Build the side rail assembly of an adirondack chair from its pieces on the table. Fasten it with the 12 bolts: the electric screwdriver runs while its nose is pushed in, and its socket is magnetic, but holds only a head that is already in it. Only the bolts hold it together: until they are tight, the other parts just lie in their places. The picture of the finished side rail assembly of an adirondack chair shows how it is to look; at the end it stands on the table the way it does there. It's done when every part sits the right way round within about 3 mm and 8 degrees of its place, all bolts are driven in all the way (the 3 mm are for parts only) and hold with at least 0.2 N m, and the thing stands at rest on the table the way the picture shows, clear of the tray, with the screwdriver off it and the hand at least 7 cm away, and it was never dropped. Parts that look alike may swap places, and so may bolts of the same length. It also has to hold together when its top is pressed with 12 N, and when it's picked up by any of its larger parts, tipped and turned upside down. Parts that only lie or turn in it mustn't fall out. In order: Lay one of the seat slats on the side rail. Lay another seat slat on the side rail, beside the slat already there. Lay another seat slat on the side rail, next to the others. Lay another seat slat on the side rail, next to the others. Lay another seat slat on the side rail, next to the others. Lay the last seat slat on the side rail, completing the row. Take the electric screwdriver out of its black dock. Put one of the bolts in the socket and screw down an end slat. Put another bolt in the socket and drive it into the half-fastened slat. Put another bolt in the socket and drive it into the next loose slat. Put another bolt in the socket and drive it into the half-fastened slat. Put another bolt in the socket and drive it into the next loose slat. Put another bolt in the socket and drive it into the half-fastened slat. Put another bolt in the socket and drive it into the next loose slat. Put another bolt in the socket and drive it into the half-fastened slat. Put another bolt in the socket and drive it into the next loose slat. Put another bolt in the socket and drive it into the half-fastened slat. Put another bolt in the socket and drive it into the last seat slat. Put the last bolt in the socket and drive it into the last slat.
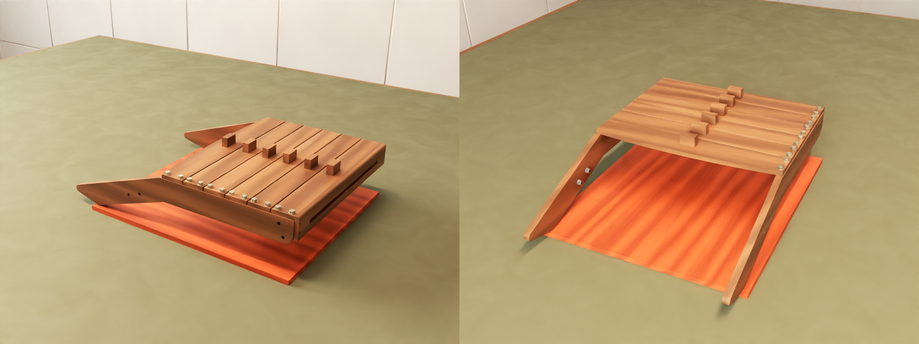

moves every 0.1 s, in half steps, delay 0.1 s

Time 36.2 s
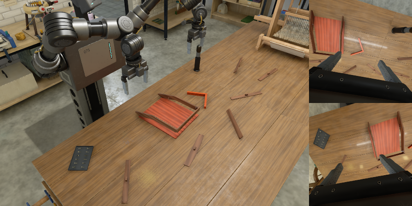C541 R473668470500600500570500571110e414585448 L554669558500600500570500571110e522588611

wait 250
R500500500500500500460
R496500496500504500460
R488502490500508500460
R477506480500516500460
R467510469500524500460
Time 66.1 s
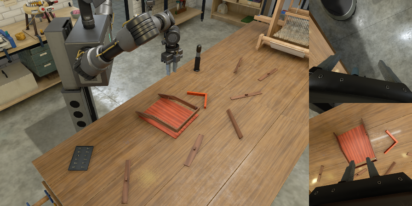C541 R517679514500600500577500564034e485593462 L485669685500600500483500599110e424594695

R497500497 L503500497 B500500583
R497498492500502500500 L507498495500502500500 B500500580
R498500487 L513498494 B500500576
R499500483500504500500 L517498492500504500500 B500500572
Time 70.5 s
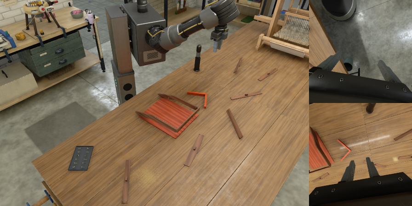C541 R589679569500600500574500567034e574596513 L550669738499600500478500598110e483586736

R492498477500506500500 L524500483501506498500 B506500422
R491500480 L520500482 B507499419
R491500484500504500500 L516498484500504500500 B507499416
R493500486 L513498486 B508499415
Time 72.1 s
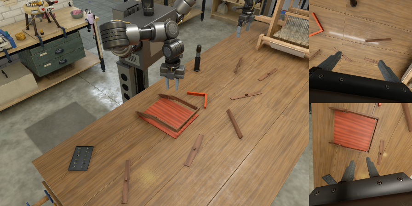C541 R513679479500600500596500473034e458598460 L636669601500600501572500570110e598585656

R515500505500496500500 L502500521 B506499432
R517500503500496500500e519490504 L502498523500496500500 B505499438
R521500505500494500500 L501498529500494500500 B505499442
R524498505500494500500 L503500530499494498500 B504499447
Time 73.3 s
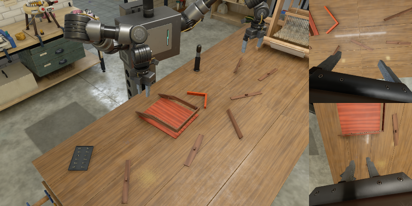C541 R482679470500600501585500448034e421595473 L633668555500600500588499548110e616586615

R525500502499494498500 L508500533500494500500
R517498501 L504500523
R510500499500496500500 L501500513
R506500500 L501498504
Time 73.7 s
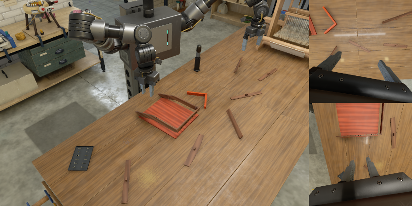C541 R486679471500600500587500451034e425595473 L635669561500600500586500551110e617587620

hold
hold
hold
hold
hold
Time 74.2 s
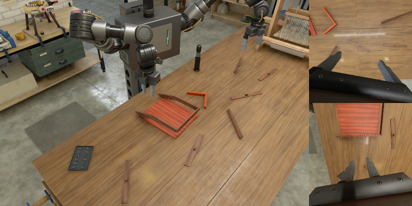C541 R487679471500600500587500451034e426595473 L635668561500600500586500551110e617587620

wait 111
L501500502
L504498505
L508498512497502500500
L514496519
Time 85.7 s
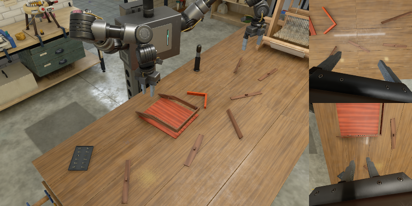C541 R487679471500600500587500451034e426595473 L635668561500600500586500551110e617587621

L519498528497504500500
L524496537496504498500e497504537
L527498543494508500500
L531500550493508501500e499510557
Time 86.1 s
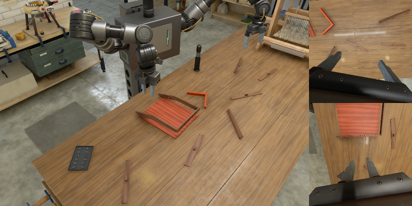C541 R487679471500600500587500451034e426595473 L639668566500600498587501549110e617588626

L533504559491510502500
L534510563490512501500e499520569
L532516567490516501500
L529522570490518501500
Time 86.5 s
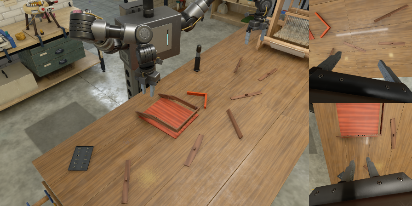C541 R487679471500600500587500451034e426594473 L645669576499600492590504543110e617591638

L524530570489520502500e501544574
L518542566487522503500
L513552560486526505500
L508562554484530506500
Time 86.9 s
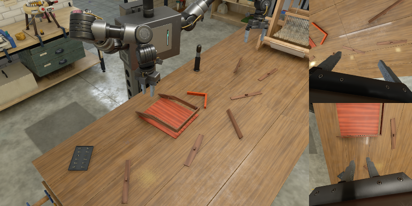C541 R487679471500600500587500451034e426595473 L650675591495598483596509528110e618600653

L501570544482536507500
L492578531481540506500e511582549
L485582516480544504500e514588538
L476586503479548503500e519594528
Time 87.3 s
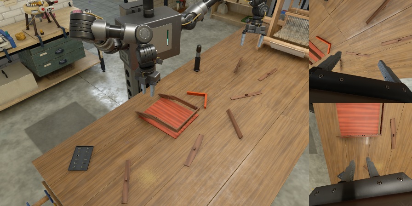C541 R487679471500600500587500451034e426595473 L650689599486595473599515503110e619614664

L470588487479554503500e523594514
L465586472477558501500e526594499
L460582458476562500500e529592485
L456574446473566497500e530586474
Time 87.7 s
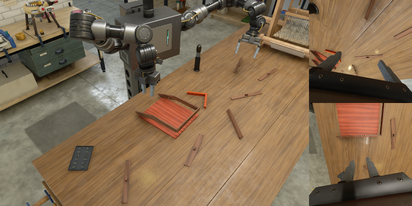C541 R487679471500600500587500451034e426595473 L644706596473590466593515465110e623632668

L451568434473570494500
L450562430474570491500
L451550426474572488500e532558440
L453540424473574487500e533546431
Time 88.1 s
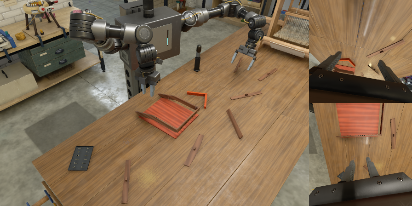C541 R487679471500600500587500451034e426595473 L635719583461586466567502426110e630647661

Re500500500 L456532425474576485500e532530421
L462524429476576481500
L466514431476580479500e529504414
L473502433478582474500e527484410
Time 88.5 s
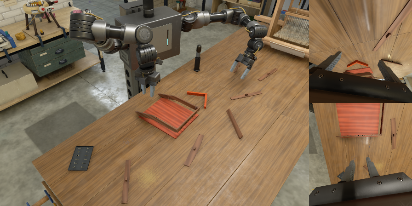C541 R487679471500600500587500451034e426595473 L627725570454585473523482404110e635655648

Re502500499 L485502447480572475500e518476420
L496498453483572472500e515472423
Re502494496 L508494461485568471500e511464427
L522494465488568468500e506460431
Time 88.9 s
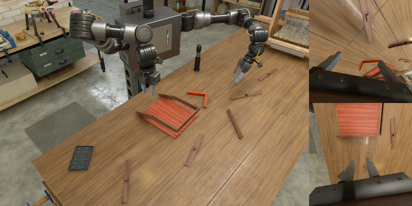C541 R487679471500600500587500451034e426595473 L624725559459590484471471409110e639651631

Re502492496 L529486467488564468500e504452438
L537486473492562467500e501452443
L541476477494558468500e498446449
L544478483498552470500
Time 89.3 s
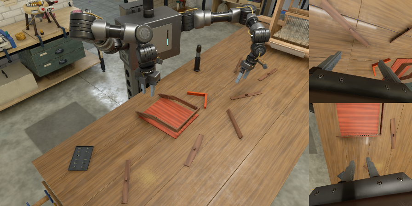C541 R487678471500600500587500451034e426594473 L629723554471595491435474429110e640643619

L543474486499548472500e493454464
L540474489500542473500
L539474493502536477500e490458477
L534474494503528482500
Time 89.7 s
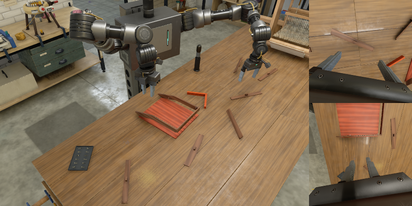C541 R487679471500600500587500451034e426595473 L639718551490599498410490457110e639634611

L527480498502522485500
L519484497502516487500
L513490499502510493500e496484493
hold
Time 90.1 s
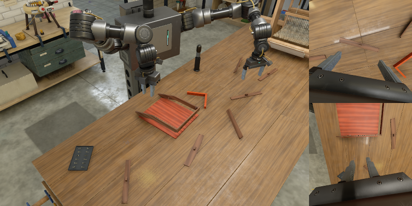C541 R487679471500600500587500451034e426595473 L644714550499600500405499470110e638629609

L502498499500502500500
hold
hold
L500500500
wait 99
L500500500500500500460
L500506500500500500460
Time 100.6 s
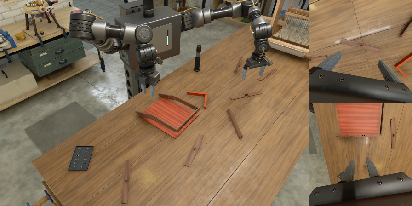C541 R487679471500600500587500451034e426595473 L644714550500600500404500472110e638628608

L499516498500502500460
L499534498
L500550497500504500460
L500566497500504500460
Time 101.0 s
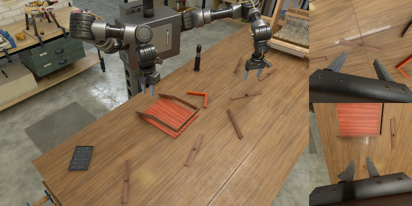C541 R486679471500600500587500451034e426595473 L644718550499600500404500473074e638629607

L500574497499504498467
L499574498
L499562498
L500546500500502500500
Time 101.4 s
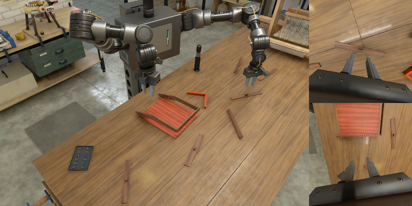C541 R487679471500600500587500451034e426595473 L644732549500600500403500475034e639636605

L498532501
L498516501
L500506500
hold
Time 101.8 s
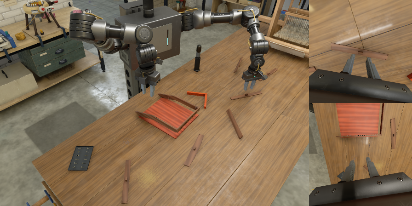C541 R487679471500600500587500451034e426595473 L644737549500600500403500476034e639640603

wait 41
L500502500
L500508500500498500500
L500518500
L500530500
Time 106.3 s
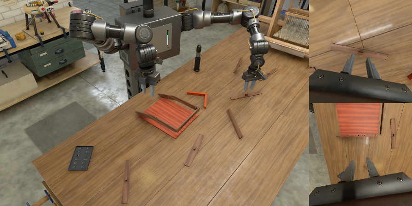C541 R487679471500600500587500451034e426595473 L644738549500600500403500475034e639640603

L500538500e502528496
L500540500500498500500
L500538500
L500530500
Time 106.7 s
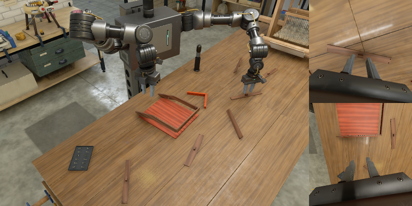C541 R487679471500600500587500451034e426595473 L644744549500600500403500474034e639645602

L499522498
L499514498
L500508500
hold
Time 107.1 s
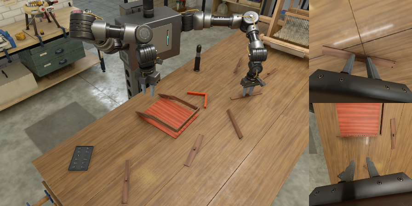C541 R487679471500600500587500451034e426595473 L644749549500600500404500474034e639648601

hold
hold
L500500500500500500466
hold
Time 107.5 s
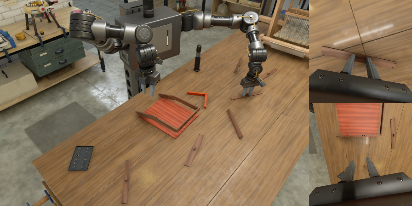C541 R487679471500600500587500451034e426595473 L644750549500600500404500474034e639648601

hold
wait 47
L500498500
R499502496500508500500 L500494500
R496506490500516500500 L499486498
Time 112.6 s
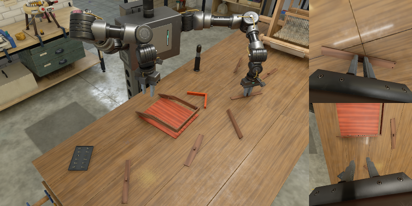C541 R487679471500600500587500451034e426595473 L644750549500600500404500474017e639648601

R491514481500532500500 L495474497
R488520474500546500500 L488462495
R484526463500564500500 L475450487
R482530455500578500500 L462442480
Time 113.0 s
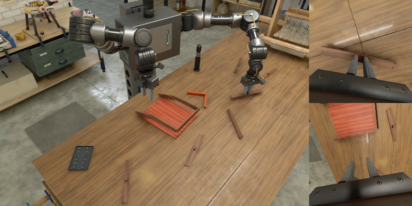C541 R485681467500600501573500432034e425597472 L643744548500600500404500474017e639646601

R478532447500588500500e486528483 L447436469
R475536444500594500500 L433434460
R476536442498596501500 L422434454
R477538443498596501500 L416436449
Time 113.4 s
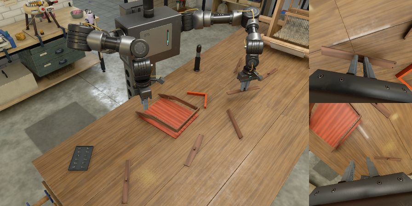C541 R481688457500600501524501403034e422603468 L632732542500600500404500474017e638640599

R478536442498596501500 L413438449e477450440
R477538443499598498500 L411440447e469438434
R477536443499596498500 L413446449500496500500
R477536446500596500500e494532487 L409454447500492500500
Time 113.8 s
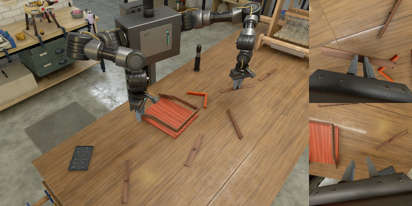C541 R478694447500600501468501405034e420610465 L618722534500600500404500474017e634631588

R478534445498596501500 L406464444500486500500e458464425
R480536443498596501500 L406476441501482502500e447460418
R478538445498596501500 L405486440500478503500
R478536445500596500500 L402492439500476500500
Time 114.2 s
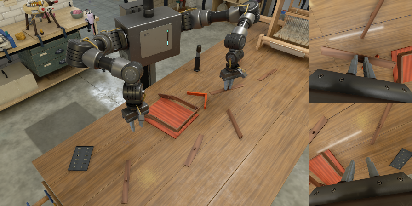C541 R473701436500600501418500443034e420616462 L600715523500600500406501466017e626623573

R478536445499596498500 L398498441500476500500e441496417
R480536443497596500500 L395500440500474500500
R480538443498596501500 L394500439498474501500
R480538443498596501500 L396500439498474501500
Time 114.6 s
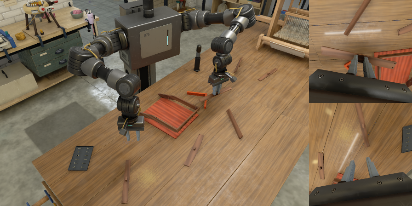C541 R468709424501600500401500512034e420624460 L579714510500600501414501449017e614621557

R478538445500596500500e518534490 L398500441498474501500
R478536445500596500500e522524492 L399500442500474500500
R477536443500596500500 L400502444500476500500
R477536443498594501500 L405504445500476500500e409500441
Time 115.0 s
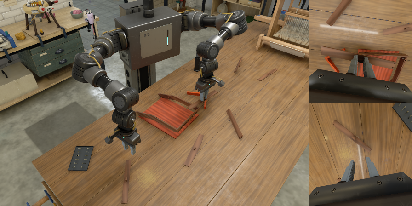C541 R465715415500600501422500563034e424630457 L561714500500600500423500436017e600623543

R480542446498590501500 L416512449498480501500e412496454
R484544451498582501500 L428518457499482498500
R484548461498568501500 L444528466499488498500
R489550469497552500500 L458534476498492501500
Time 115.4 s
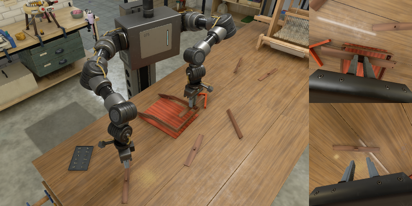C541 R460724403500600501477500597034e431639456 L543716489501600501433501425017e583624533

R493550480497534500500 L473538484498496501500
R495546488500520500500 L485534492
R499534496500508500500 L493526495
R499526498 L496520498
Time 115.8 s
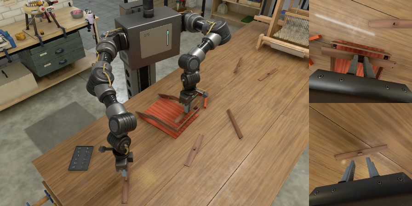C541 R459734400500600500499500600034e436647455 L538723486500600500436500424017e576629529

hold
R500504500
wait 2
L500500500
hold
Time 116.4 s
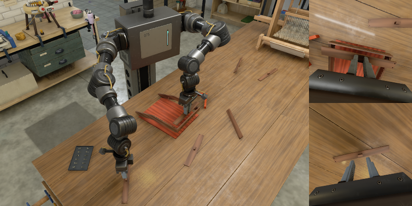C541 R459736400500600500499500600034e437650455 L538725486500600500435500424017e576631528

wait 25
L500502500
L500506500
L500512500
L497518500500498500500
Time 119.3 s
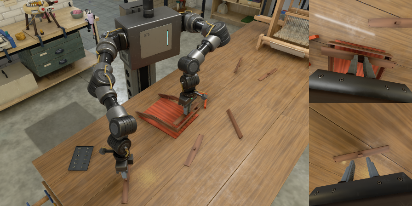C541 R459736399500600500499500600034e437650455 L538726486500600500435500424017e575632528

L497520500
L499518498
L500510500
L500506500
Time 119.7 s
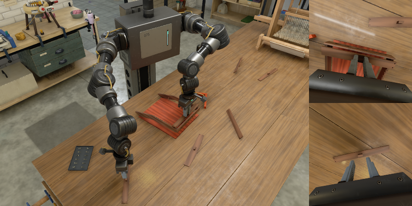C541 R459736399500600500499500600034e437650455 L537729485500600500436500423017e575634527

hold
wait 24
L498502501
L500506503
L500508503
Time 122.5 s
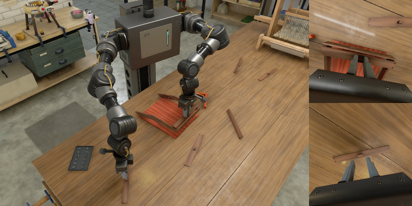C541 R459736399500600500499500600034e437650455 L537730486500600500436500423017e575635527

L503506500
L503504497
L505504496
hold
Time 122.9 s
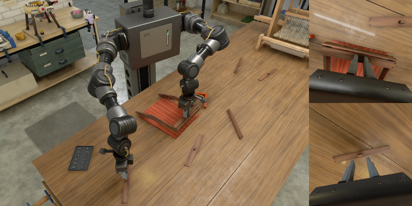C541 R459736399500600500499500600034e437650455 L537731486500600500436500423017e575636527

L502502499
L500502500
L500502500
hold
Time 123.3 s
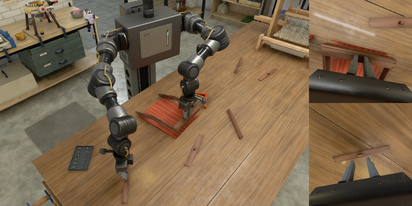C541 R459736399500600500499500600034e437650455 L538732485500600500436500423017e575636527

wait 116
L500500500500500500515
L500500500500500500513
hold
hold
hold
